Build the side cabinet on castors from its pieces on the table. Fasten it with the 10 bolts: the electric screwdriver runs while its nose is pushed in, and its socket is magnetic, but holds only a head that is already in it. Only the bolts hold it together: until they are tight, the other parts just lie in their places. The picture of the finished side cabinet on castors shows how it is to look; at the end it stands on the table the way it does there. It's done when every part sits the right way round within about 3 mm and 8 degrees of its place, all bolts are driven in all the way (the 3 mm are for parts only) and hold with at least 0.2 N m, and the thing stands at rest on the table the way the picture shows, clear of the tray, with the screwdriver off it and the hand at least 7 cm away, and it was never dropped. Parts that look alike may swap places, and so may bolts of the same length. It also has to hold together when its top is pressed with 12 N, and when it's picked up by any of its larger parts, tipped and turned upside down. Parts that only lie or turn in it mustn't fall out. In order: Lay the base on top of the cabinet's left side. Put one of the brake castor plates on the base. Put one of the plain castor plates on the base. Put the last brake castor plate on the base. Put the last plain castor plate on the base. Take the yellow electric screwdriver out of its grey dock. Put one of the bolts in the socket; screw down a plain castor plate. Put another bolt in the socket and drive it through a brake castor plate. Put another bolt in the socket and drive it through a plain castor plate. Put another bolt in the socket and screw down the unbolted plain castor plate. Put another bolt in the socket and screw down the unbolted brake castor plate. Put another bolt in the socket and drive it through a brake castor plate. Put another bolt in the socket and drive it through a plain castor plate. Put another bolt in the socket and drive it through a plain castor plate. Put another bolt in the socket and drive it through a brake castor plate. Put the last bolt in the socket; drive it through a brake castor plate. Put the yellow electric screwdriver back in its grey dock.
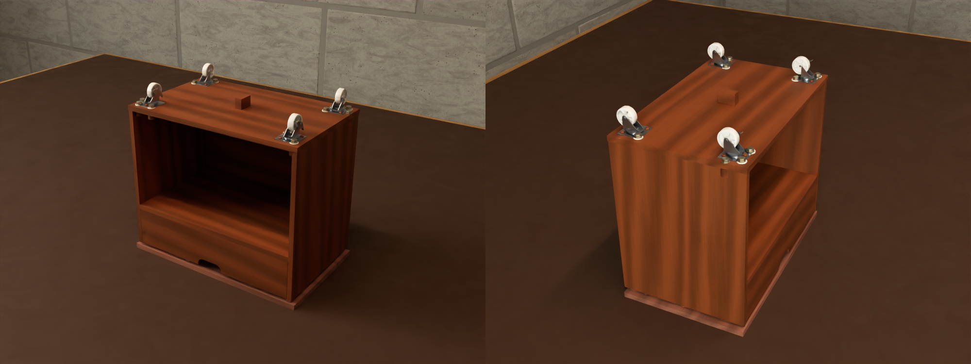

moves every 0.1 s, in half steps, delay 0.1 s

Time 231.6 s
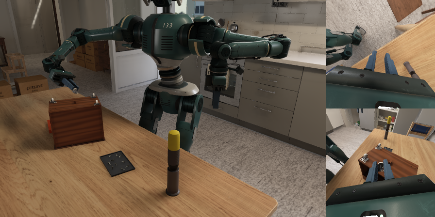C523 R397591519575533443451469418017e377543616 L552594472500600499492499400024e618540505

R494506481496496429500
R495514490497494444500
R499518497500494462500
R502526501500496481500
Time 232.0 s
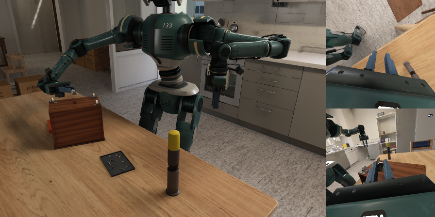C523 R396591515583490445445495417017e379557602 L552594472500600499492499400024e618540505

R504528499
R503518499
hold
hold
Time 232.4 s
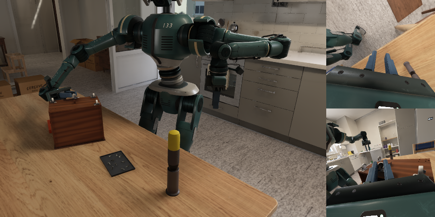C523 R396596515583483447446500416017e381563597 L552594472500600499492499400024e618540505

hold
hold
R500504500
R498508499
R498508499
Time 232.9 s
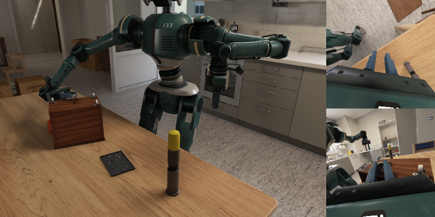C523 R396597515583483447446499416017e381563597 L552594472500600499492499400024e618540505

R499504497
R501504498e497496495
R500504500
R500500500
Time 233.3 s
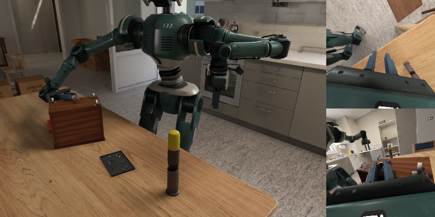C523 R396598514583483447446499416017e381563596 L552594472500600499492499400024e618540505

hold
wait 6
R498500499500500500515
hold
R500500500
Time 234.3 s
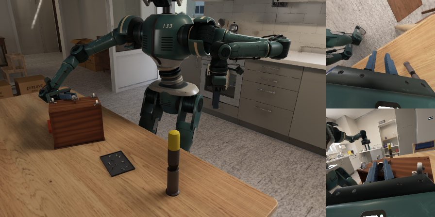C523 R396598514583483447446500416020e381563596 L552594472500600499492499400024e618540505

hold
R497496501
R492484506
R487474508504500501500
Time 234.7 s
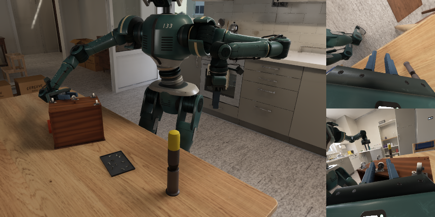C523 R396598514583483447446500416032e381563596 L552594472500600499492499400024e618540505

R485476508511500504500
R489482507525498506503
R498492506549498512500
R503500503566500518496
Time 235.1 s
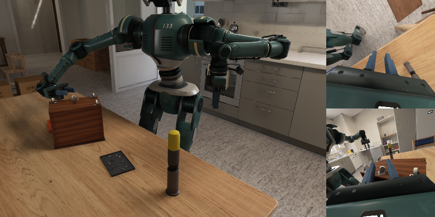C523 R393593516583491446446507416034e379557600 L552594472500600499492499400024e618540505

R508502501573506520500
R510504501575512521500
R510504501575518521500
R508502501573524522500
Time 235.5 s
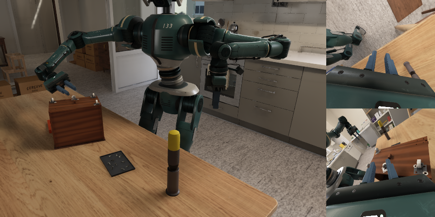C523 R394593516580531448439540431030e376543608 L552594472500600499492499400024e618540505

R506502500570528523500
R506502500568532525500e498442487
R506504500565538528500 Le500498500
R506504502561542531500e504438463
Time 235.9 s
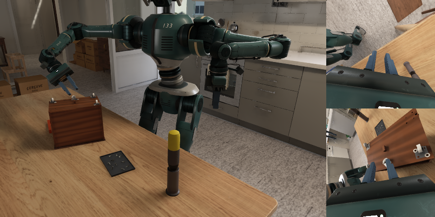C523 R396594517561569461421554472030e375532608 L552594472500600499492499400024e618539505

R503504505558546534500e504442455 Le500508500
R501494503553548537500e506454449
R503496503548552539500e509462440
R503496505539550540500
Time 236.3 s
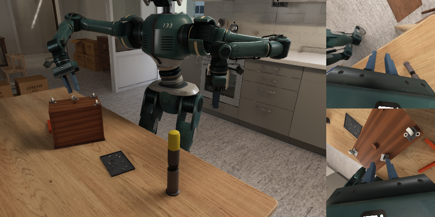C523 R397594517529594481408533522030e376520599 L552594472500600499492499400024e618540505

R503494503528540535500e513468441
R501496503520528523500e508490458
R500500500509514511500
R500502500503504503500
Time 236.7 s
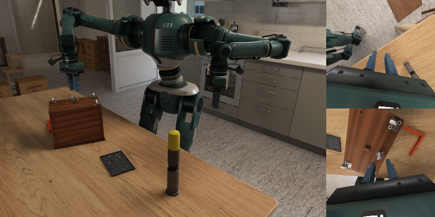C523 R397593518501600499415502553030e379514588 L552594472500600499492499400024e618540505

hold
hold
hold
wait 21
R500500500500500500503
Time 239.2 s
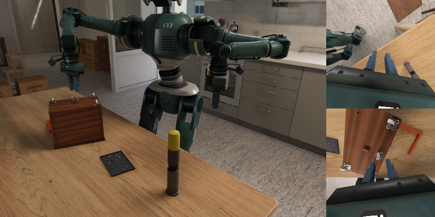C523 R397593518500600500416500555030e379514587 L552594472500600499492499400024e618540505

R499506497
R496516492500500500496
R496524492
R499528496
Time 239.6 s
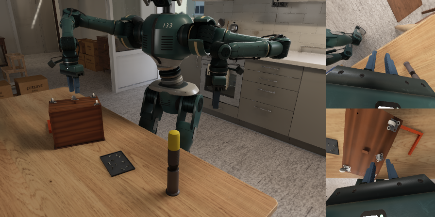C523 R397595517500600500416500555028e379515586 L552594472500600499492499400024e618540505

R502526501
R502524501
R502516501
R500506500
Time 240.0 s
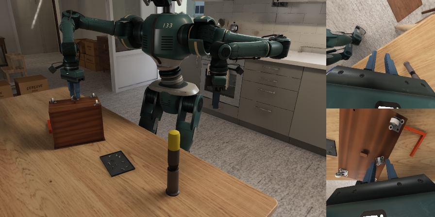C523 R397601517500600500416500555028e379517584 L552594472500600499492499400024e618540505

hold
R500500500500498500472
hold
hold
